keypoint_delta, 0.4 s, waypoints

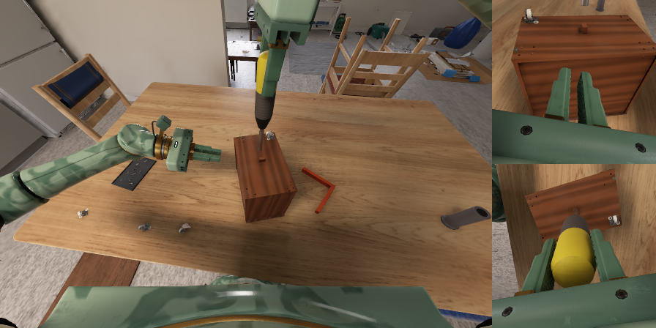R 35 148 286, -9 100 -1, -13 0 99, 37. L -85 365 296, 96 27 2, -3 18 -98, 10. Base. Head 0 54. Camera 558, 0 81 59, 100 0 0

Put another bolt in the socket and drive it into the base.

R502499497494500536504500462 L426505523455584495470571498 B500500500 E500499
